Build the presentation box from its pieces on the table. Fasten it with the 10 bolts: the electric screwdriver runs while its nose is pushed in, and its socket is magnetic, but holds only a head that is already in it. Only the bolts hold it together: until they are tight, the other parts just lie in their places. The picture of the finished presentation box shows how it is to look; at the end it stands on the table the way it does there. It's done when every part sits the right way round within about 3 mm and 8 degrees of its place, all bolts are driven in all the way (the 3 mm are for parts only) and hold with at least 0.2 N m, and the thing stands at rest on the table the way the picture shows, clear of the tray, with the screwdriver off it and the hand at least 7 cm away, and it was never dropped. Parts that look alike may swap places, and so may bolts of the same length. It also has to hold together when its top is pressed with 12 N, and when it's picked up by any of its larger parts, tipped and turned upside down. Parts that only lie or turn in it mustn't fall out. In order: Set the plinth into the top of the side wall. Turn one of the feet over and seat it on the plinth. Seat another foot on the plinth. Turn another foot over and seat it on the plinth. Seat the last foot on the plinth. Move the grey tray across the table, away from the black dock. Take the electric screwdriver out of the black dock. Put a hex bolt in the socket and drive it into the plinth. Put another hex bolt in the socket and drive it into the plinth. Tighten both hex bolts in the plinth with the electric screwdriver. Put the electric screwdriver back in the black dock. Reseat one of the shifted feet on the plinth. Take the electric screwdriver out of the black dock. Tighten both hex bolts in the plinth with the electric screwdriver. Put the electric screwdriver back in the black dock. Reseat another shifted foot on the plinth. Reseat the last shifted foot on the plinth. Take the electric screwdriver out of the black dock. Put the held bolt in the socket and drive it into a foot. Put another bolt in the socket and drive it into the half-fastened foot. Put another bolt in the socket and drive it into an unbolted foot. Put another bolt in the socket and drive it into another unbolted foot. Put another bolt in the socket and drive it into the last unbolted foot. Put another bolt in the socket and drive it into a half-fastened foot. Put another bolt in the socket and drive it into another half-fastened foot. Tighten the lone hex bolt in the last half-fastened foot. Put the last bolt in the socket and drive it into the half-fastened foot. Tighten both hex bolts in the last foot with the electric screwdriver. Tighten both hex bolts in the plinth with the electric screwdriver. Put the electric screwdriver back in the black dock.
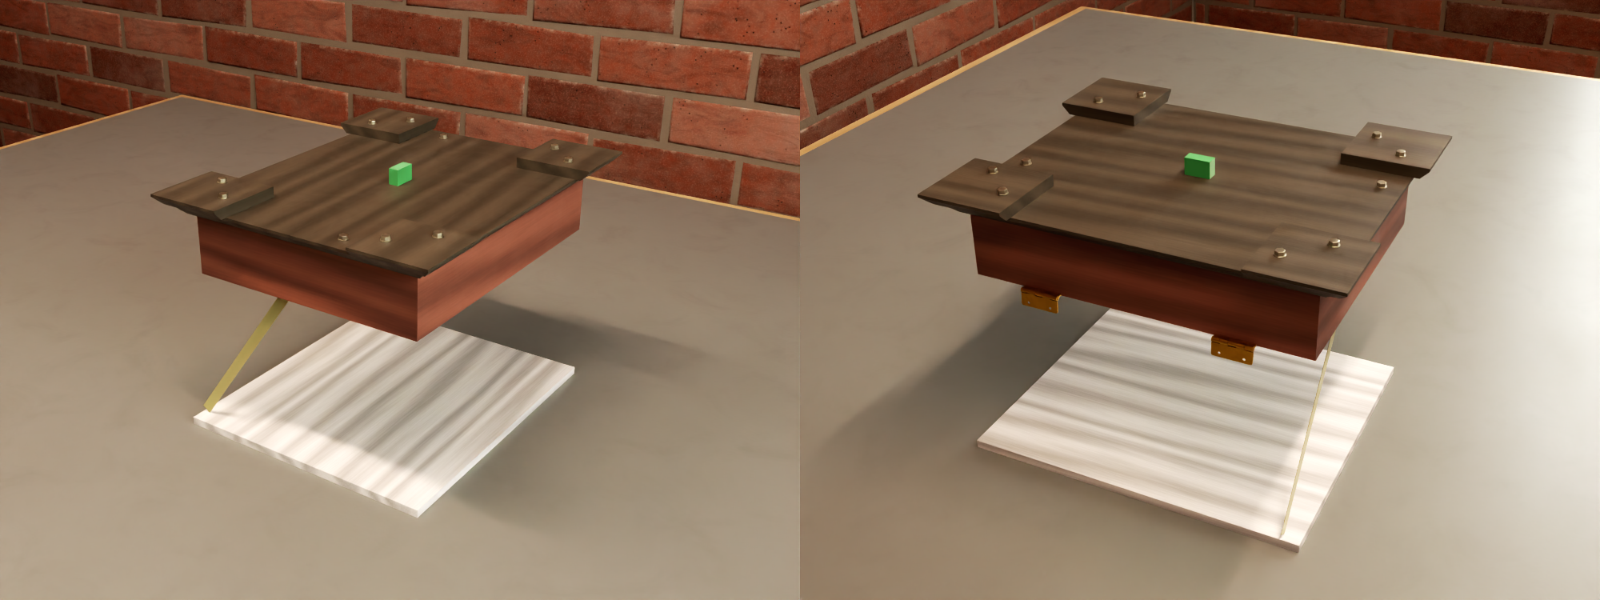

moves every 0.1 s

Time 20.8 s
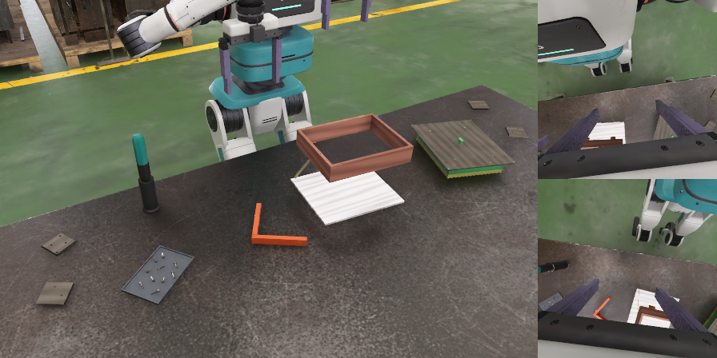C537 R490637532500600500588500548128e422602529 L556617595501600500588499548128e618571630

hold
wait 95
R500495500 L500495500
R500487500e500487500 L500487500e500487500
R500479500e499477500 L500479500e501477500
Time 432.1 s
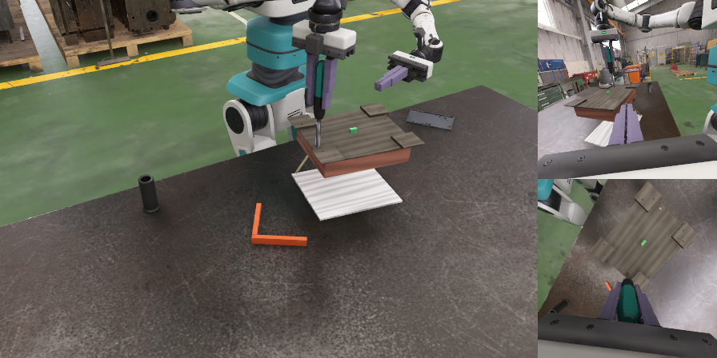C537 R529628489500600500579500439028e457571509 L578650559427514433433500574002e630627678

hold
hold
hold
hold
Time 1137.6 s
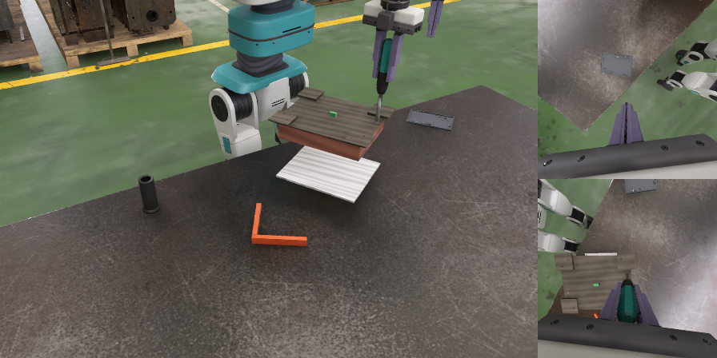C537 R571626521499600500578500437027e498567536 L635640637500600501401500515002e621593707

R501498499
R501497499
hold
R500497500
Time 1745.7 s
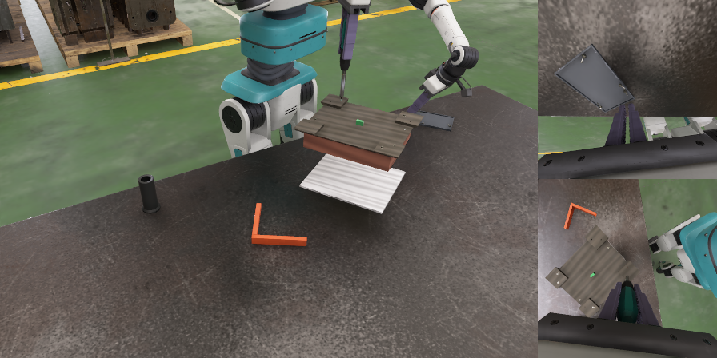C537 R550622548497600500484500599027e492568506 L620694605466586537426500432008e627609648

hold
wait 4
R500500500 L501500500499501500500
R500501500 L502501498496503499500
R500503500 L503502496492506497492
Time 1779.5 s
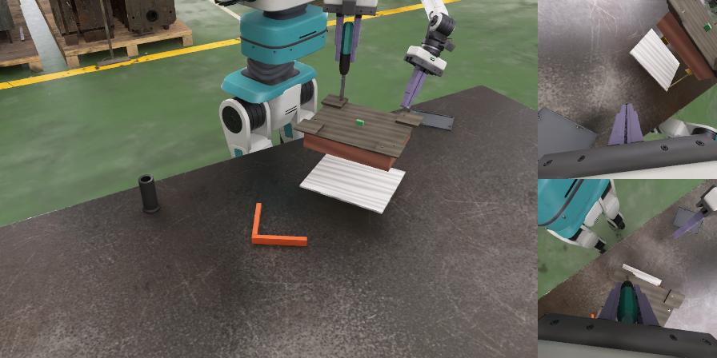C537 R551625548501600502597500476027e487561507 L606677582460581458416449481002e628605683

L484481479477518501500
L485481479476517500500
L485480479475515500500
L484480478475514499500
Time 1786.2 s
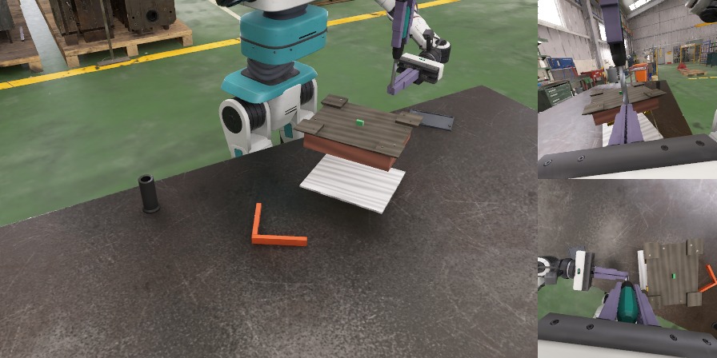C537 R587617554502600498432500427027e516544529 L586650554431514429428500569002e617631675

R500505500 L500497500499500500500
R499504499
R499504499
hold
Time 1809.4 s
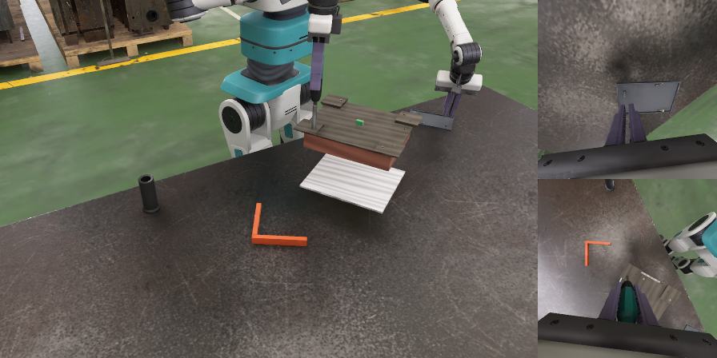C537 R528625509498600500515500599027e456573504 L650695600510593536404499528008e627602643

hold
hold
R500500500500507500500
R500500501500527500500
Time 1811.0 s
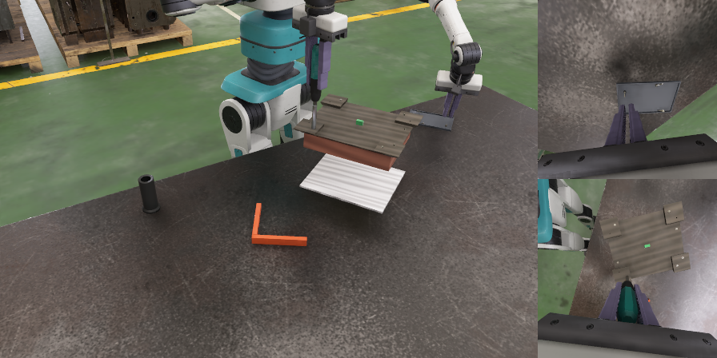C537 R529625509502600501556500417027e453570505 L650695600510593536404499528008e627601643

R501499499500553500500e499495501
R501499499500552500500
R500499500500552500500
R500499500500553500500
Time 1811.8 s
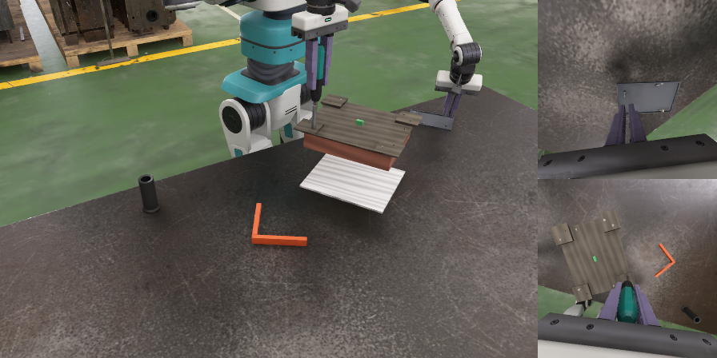C537 R529625508501600498417499445027e454567505 L650695600510593536404499528008e627601643

hold
R499501500
R499502500
hold
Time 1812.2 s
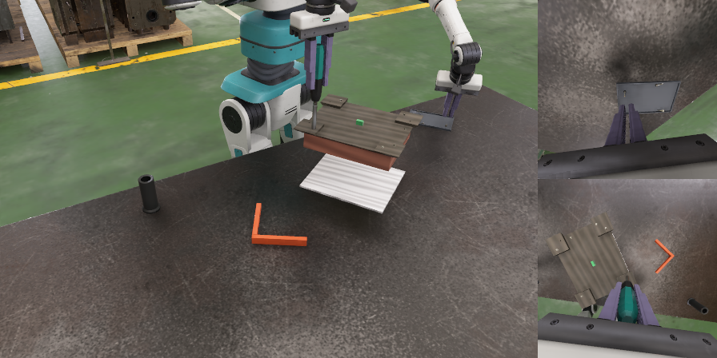C537 R528625508501600497413500451027e454568506 L650695600510593536404499528008e627601643

hold
hold
hold
hold
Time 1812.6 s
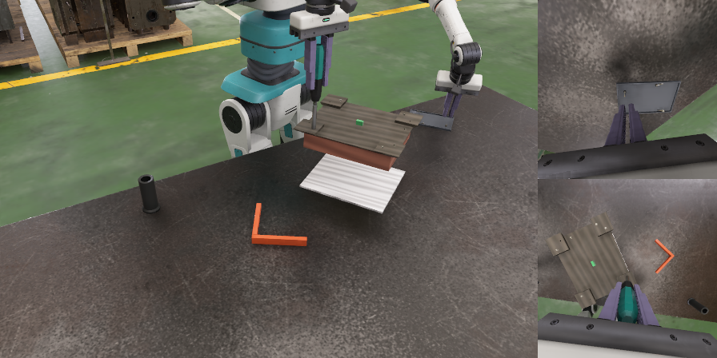C537 R528625508501600497413500451027e454568506 L650695600510593536404499528008e627601643

hold
hold
hold
R500502500
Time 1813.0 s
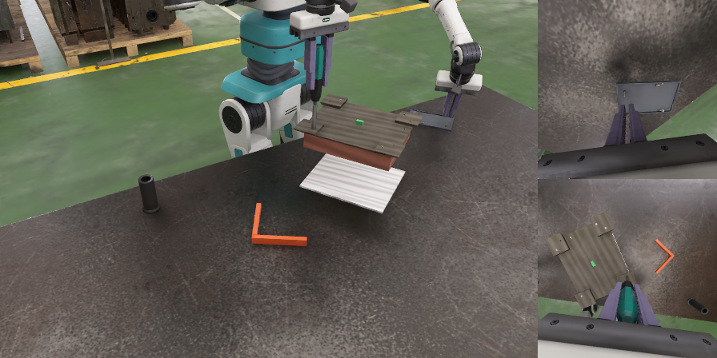C537 R528625508501600497413500451027e454568506 L650695600510593536404499528008e627601643

R500502500500512500500
R500502500500533500500e501496501
R499502500500546500500
R499502500500549500500
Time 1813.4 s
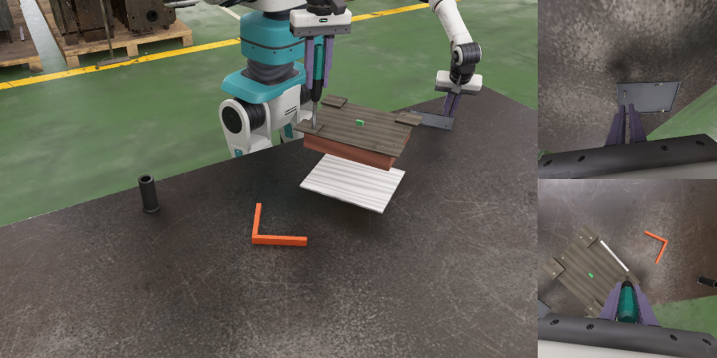C537 R528625508500600497400500491027e454566506 L650695600510593536404499528008e627602643

R499502499501546500500
R499502499501541500500e502496500
R499502499500535500500
R499502500500529500500
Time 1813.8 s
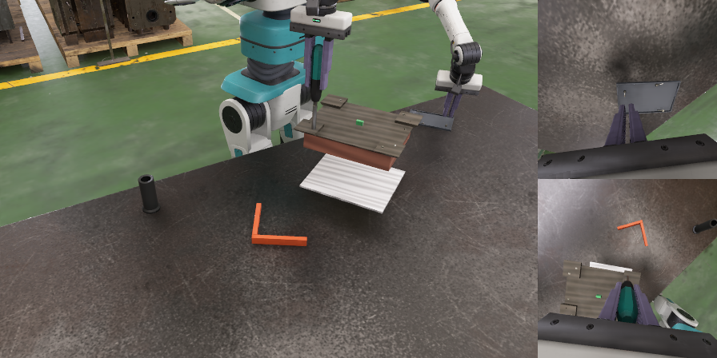C537 R528625508499600498414500551027e454565506 L650694600510593536404499528008e627601643

R500502500500522500500
R500502500500514501500
R500501500500508501500
R500500500
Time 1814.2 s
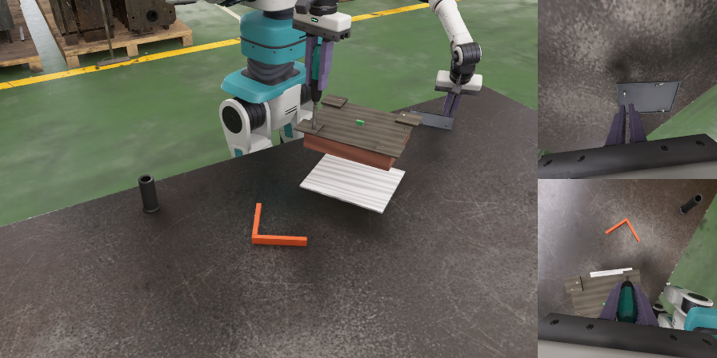C537 R528625508498600498429500570027e455565506 L650695600510593536404499528008e627601643

hold
R500500500
hold
hold
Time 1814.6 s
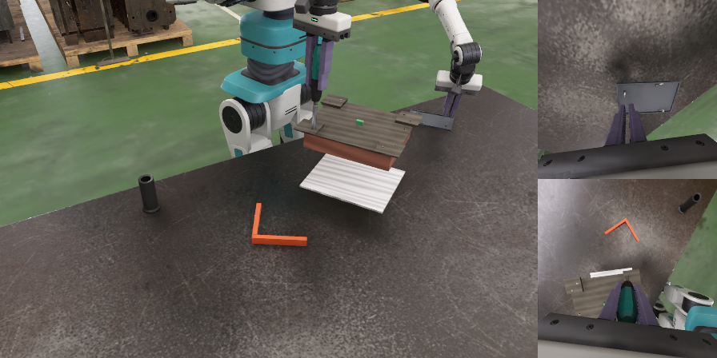C537 R528625508498600498429500570027e455565506 L650695600510593536404499528008e627601643

hold
R500501501
R500502501
hold
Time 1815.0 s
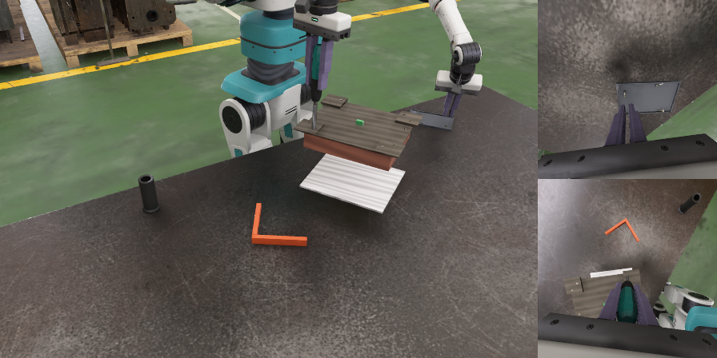C537 R528625509498600498429500570027e455565506 L650694600510593536404499528008e627601643

R500503500500508500500
R500502501500522500500
R500502501500527500500e499497501
R500502500500522500500
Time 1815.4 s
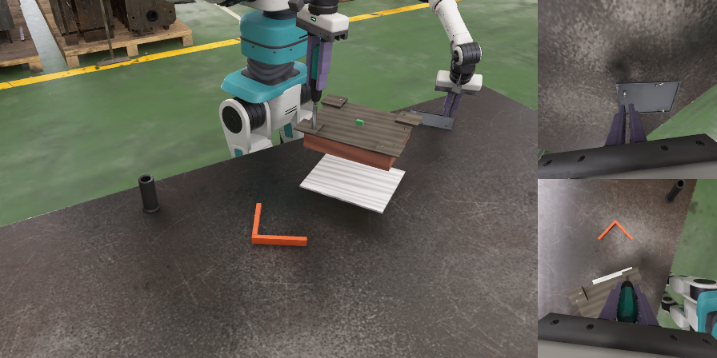C537 R528625509497600498449500586027e455564506 L650695600510593536404499528008e627601643

R500501500501514500500
R500499500
R500499500500502499500
hold
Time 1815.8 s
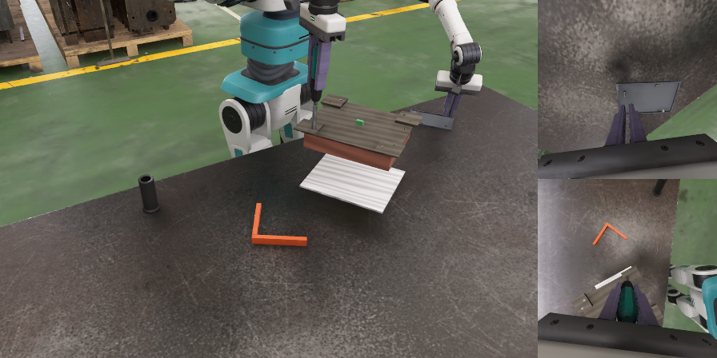C537 R528625509497600499460500592027e455564506 L650695600510593536404499528008e627601643

R500499500500500500500
hold
hold
hold
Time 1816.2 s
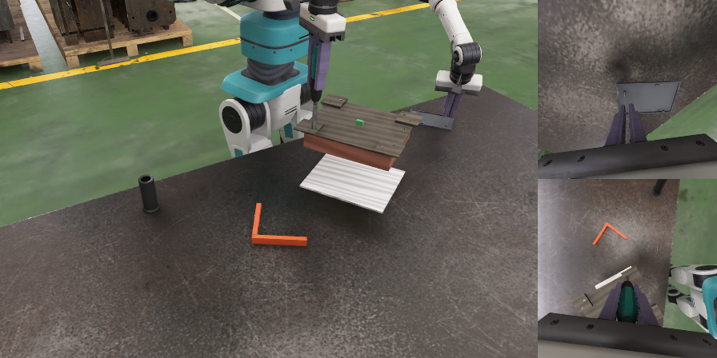C537 R528625509497600499460500592027e455564506 L650695600510593536404499528008e627601643

hold
hold
hold
hold
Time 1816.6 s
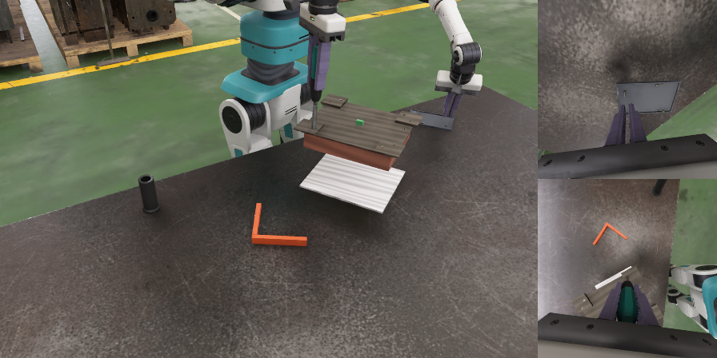C537 R528625509497600499460500592027e455564506 L650695600510593536404499528008e627601643

hold
R500500500
R500501500
hold
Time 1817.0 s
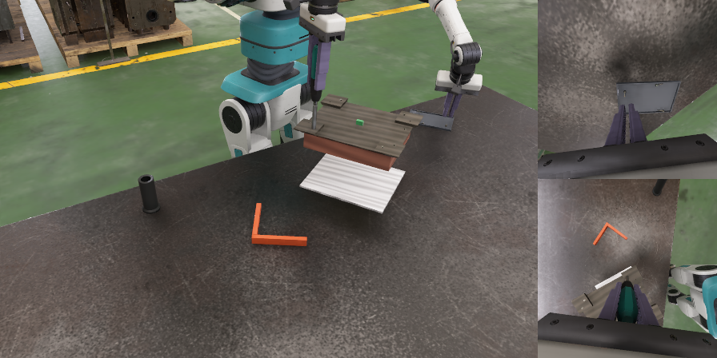C537 R528625509497600499460500592027e455564506 L650695600510593536404499528008e627601643

R500502499
hold
hold
hold
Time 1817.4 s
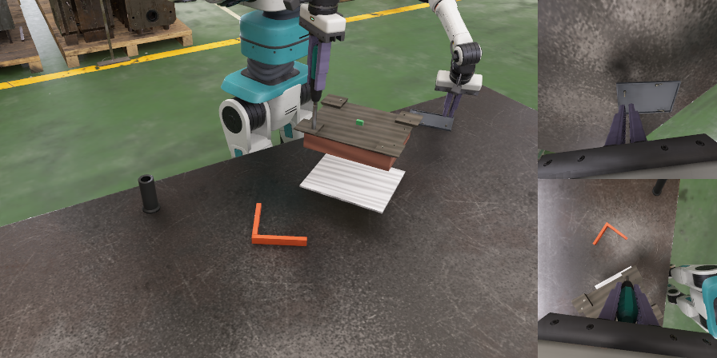C537 R528625509497600499460500592027e455564506 L650695600510593536404499528008e627601643

R500502500
hold
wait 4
R500502499500491500500
R500502499500471500500
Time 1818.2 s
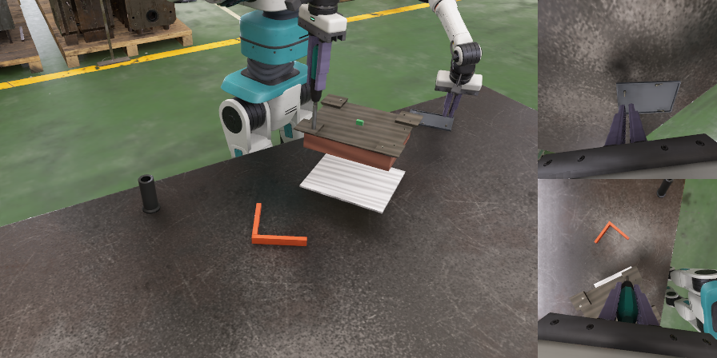C537 R528625509497600499450500586027e455564506 L650695600510593536404499528008e627601643

R500502499500455500500
R501502499500449500500e498502500
R501502499500449500500
R501502499500449500500
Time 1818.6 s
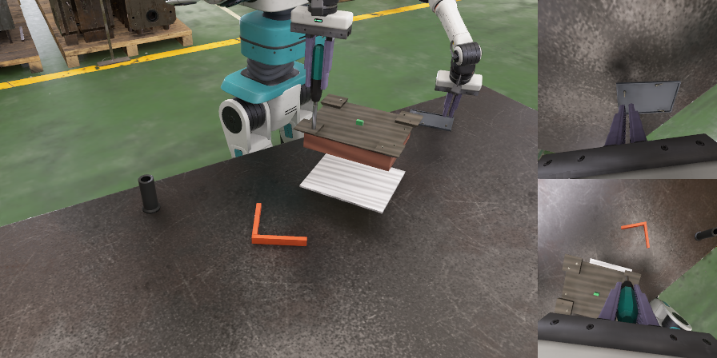C537 R528625508499600498404499528027e455565506 L650695600510593536404499528008e627602643

R500503500500449500500
R500503500500449499500e496503500
R500502500500449500500
R501501501500449500500
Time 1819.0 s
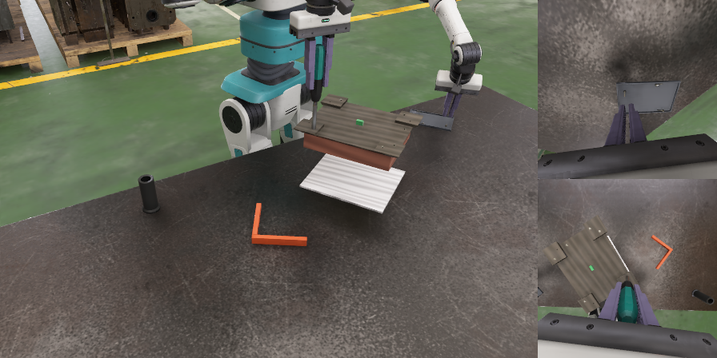C537 R529625508501600498412500453027e454567506 L650694600510593536404499528008e627601643

R500502501500448500500
R500502501500448500500 L500500500
R500502501500449500500e497502500
R500502501500449500500
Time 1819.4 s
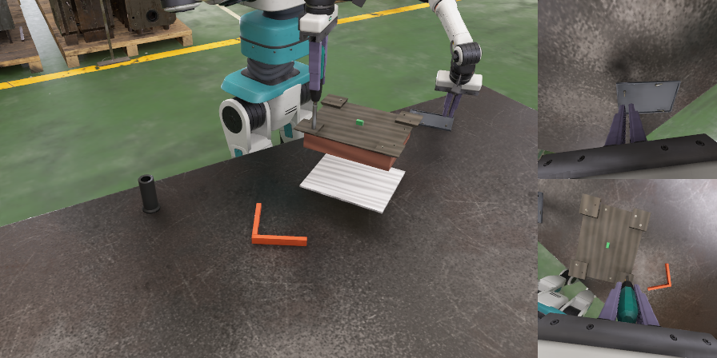C537 R529625508503600499470500405027e453569505 L650695600510593536404499528008e627601643

R500502501500449500500
R501502500500449500500
R500502500500449500500e501502499
R500502501500449500500
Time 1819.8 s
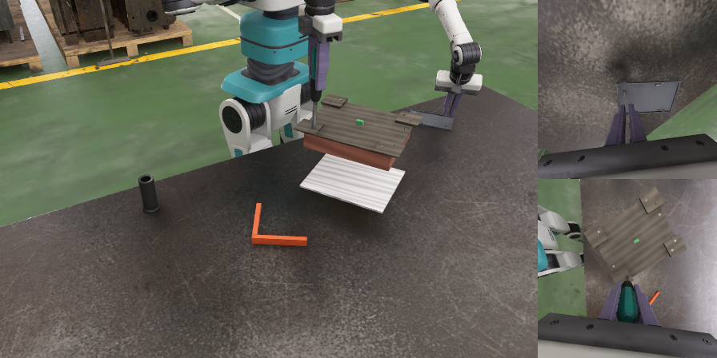C537 R529625509502600501545500411027e453570505 L650695600510593536404499528008e627601643

R500502501500458500500
R500502500500478500500
hold
hold
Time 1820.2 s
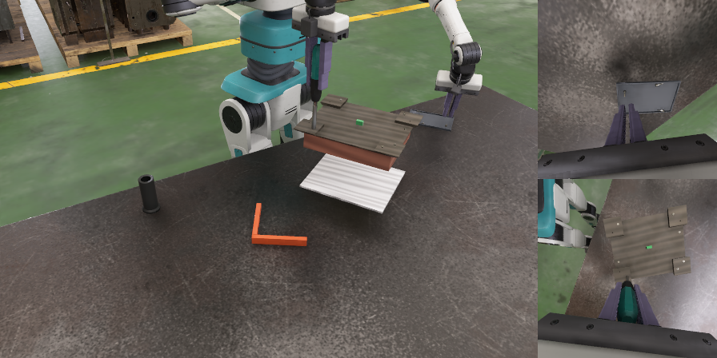C537 R529625509502600502569500427027e454571505 L650695600510593536404499528008e627601643

hold
hold
R500501500
R500500500
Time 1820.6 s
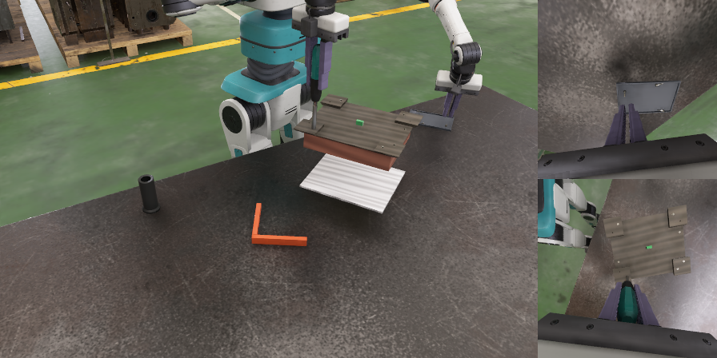C537 R529625509502600502569500427027e454571505 L650695600510593536404499528008e627601643

R500500500
hold
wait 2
R500500500
hold
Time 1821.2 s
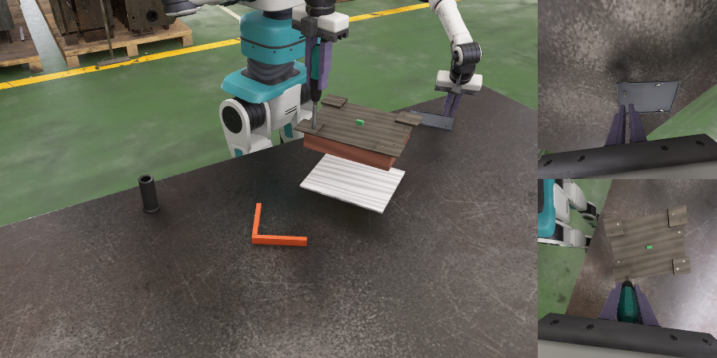C537 R529625509502600502569500427027e454571505 L650695600510593536404499528008e627601643

hold
hold
hold
hold
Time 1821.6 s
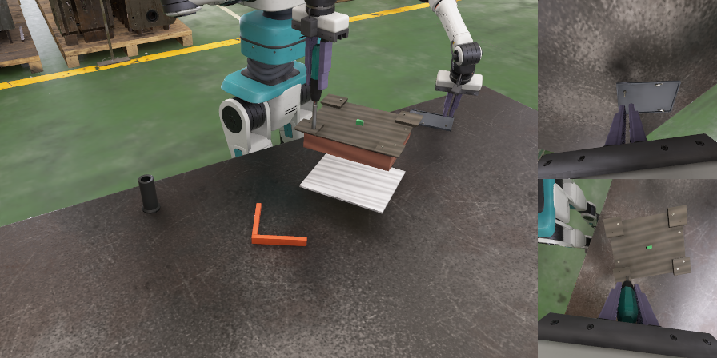C537 R529625509502600502569500427027e454571505 L650695600510593536404499528008e627601643

hold
hold
hold
hold
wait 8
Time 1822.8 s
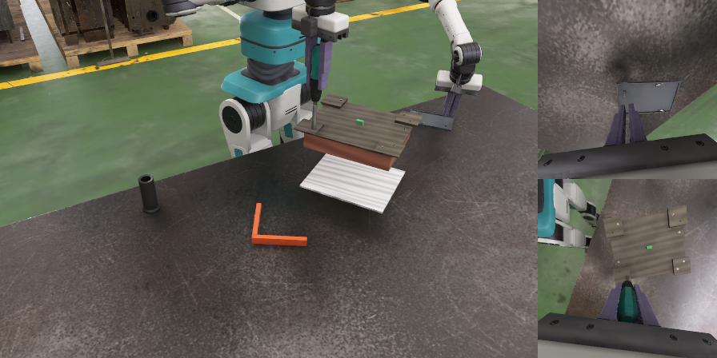C537 R529625509502600502569500427027e454571505 L650695600510593536404499528008e627601643

hold
hold
hold
hold
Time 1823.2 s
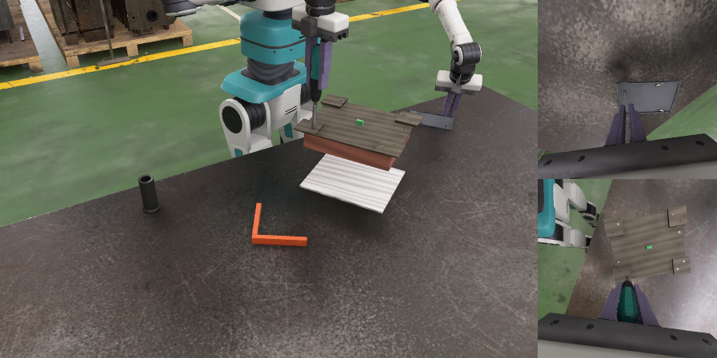C537 R529625509502600502569500427027e454571505 L650695600510593536404499528008e627601643

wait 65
L500501500
L500502498500499500500
L499504496500498500500
L498506494500496500500
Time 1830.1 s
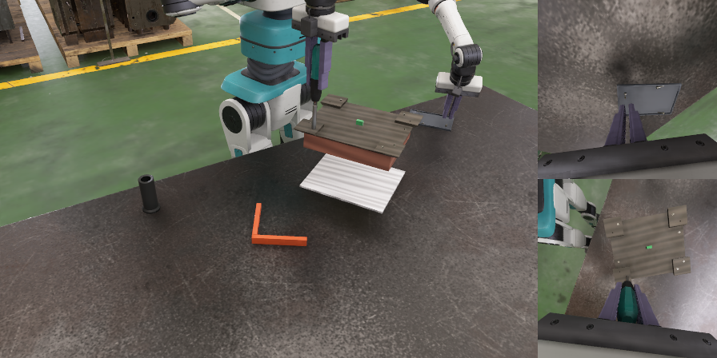C537 R529625509502600502569500427027e454571505 L650696599509593536403499526008e627602642

L497508493500495500500
L497508494500496500500
L498508496500498500500
L500506499500499499500
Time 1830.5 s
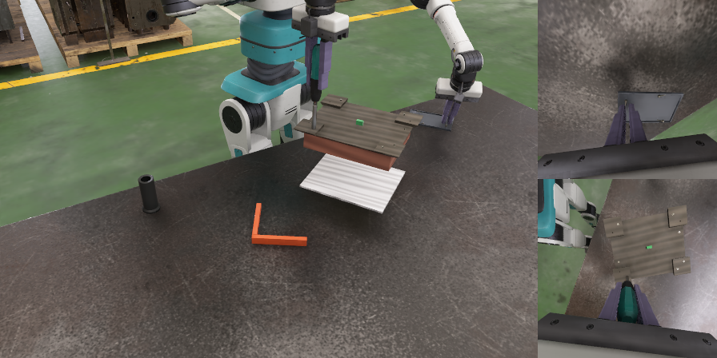C537 R529625509502600502569500427027e454571505 L649699597507593537402499521008e624605638

L500505500
L500504500
L500503500
hold
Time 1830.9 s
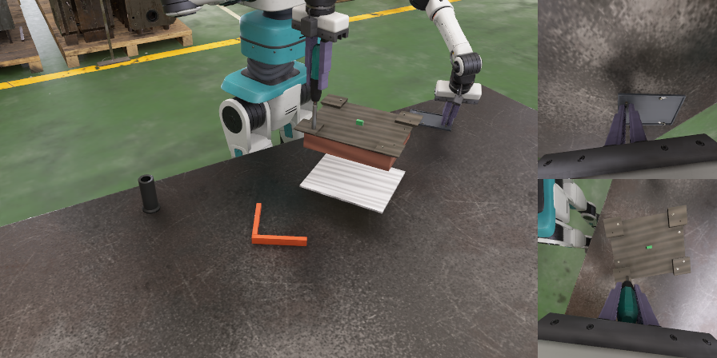C537 R529625509502600502569500427027e454571505 L649701597508593537402500521008e624606637

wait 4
L500501500500500500503
L500501500500500500503
L500501500500500500503
L500501500500500501503
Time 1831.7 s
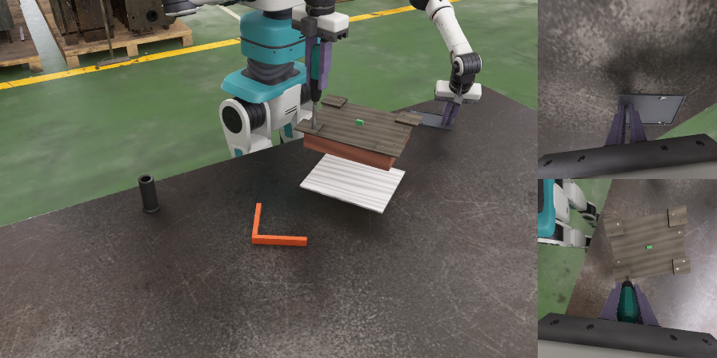C537 R529625509502600502569500427027e454571505 L649701597508593537402500521008e624606637

L500501500500500501503
L500501500500500500496
hold
hold
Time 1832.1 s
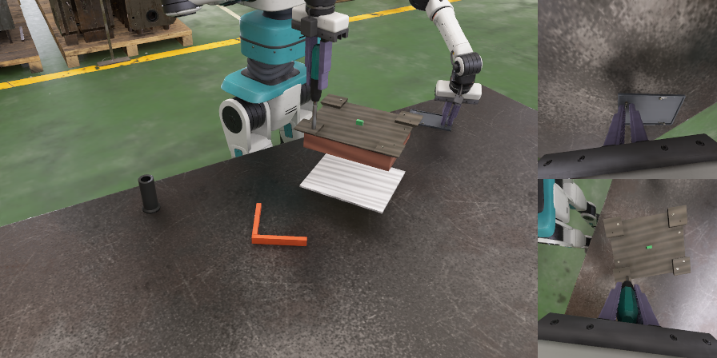C537 R529625509502600502569500427027e454571505 L649701597507593537402499521004e624606637

hold
hold
hold
hold
hold
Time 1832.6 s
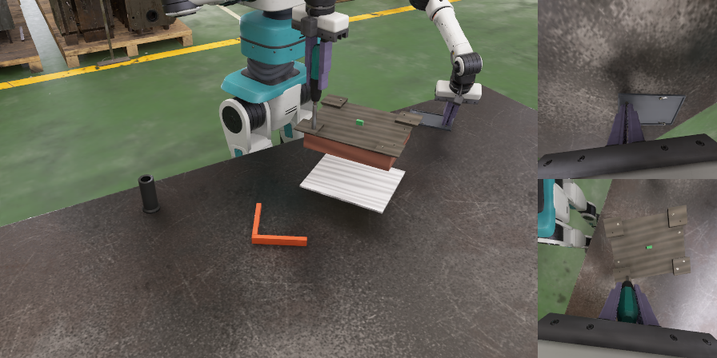C537 R529625509502600502569500427027e454571505 L649701597507593537402499521004e624606637

hold
hold
hold
L499501500499501500500
L500501500497504501500
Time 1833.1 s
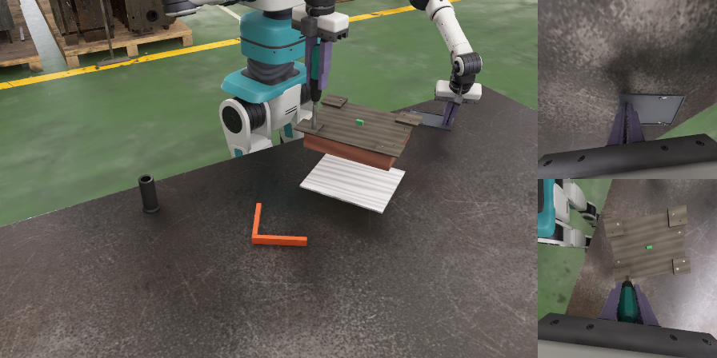C537 R529625509502600502569500427027e454571505 L649701597508593536402500521004e624606637

L500501500495509503500
L501501499491514504500
L501502498486516505500
L500503498483512507500
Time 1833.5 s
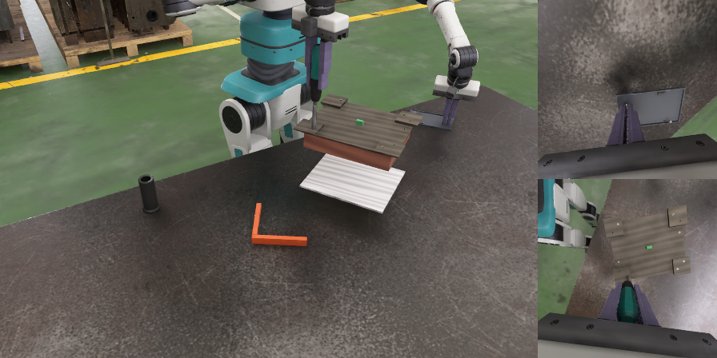C537 R529625509502600502569500427027e454571505 L649701597508597522408499539004e628604649

L499503498483507508495
L499502498487503506500
L499502499492501504500
L500501500496500502500
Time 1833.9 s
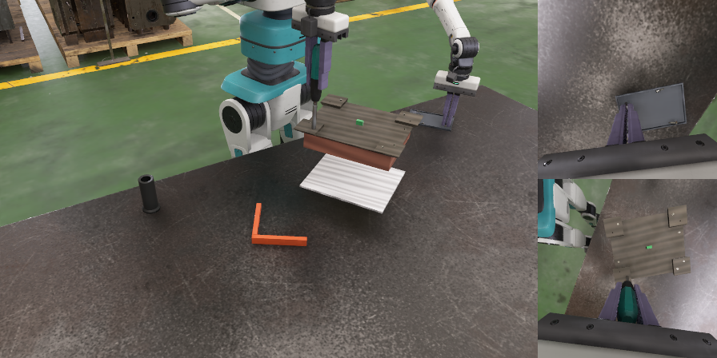C537 R529625509502600502569500427027e454571505 L649702596500600501411499545002e630604661

hold
hold
hold
hold
L500500500
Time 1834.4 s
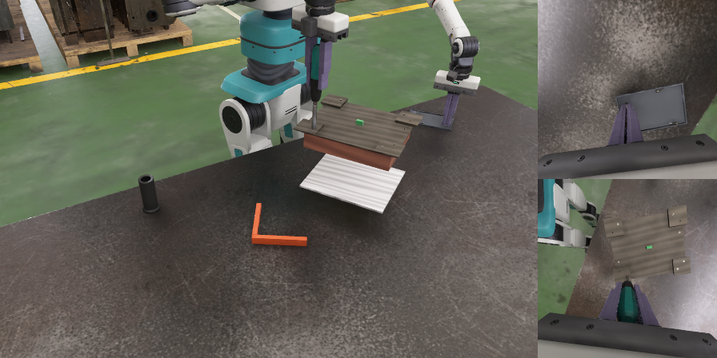C537 R529625509502600502569500427027e454571505 L649702596500600500411500545002e630604662

L500498501
L500494501
L501489500
L499486498499500501500
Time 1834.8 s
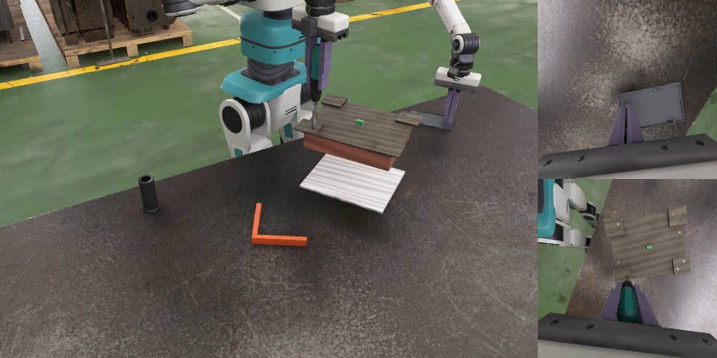C537 R529625509502600502569500427027e454571505 L649698596499600500411500545002e631602663

L493483495497501503500
L485481490494502507500
L474480482489503511500
L466480476484504514500
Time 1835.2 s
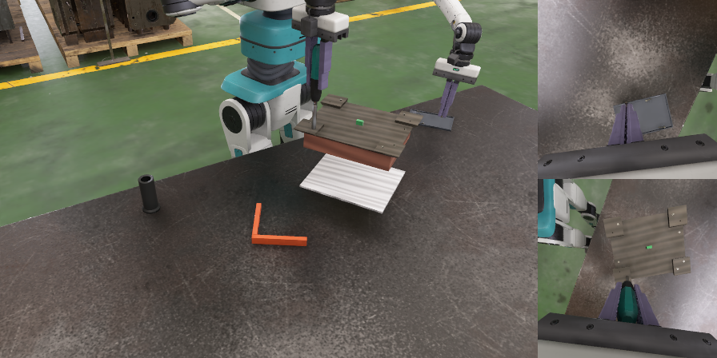C537 R529625509502600502569500427027e454571505 L640690590487598487413495549002e631600667

L462478474481505516500
L460475473480505516500
L460473473480505516500
L461473474480504516500
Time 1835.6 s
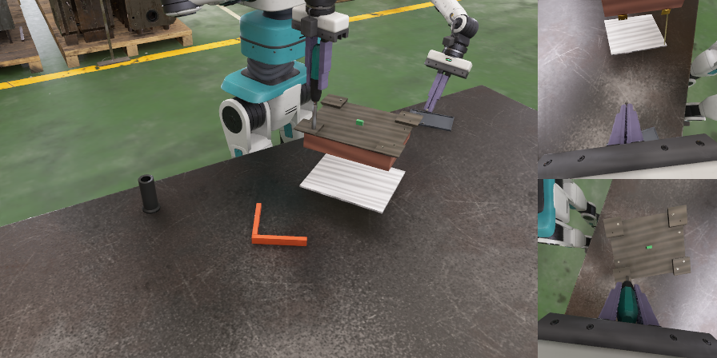C537 R529625509502600502569500427027e454571505 L623679579463585462419491558002e630603675

L462473475480504516500e496510510
L462473476480504515500
L462472476479503515500
L463471476479503515500
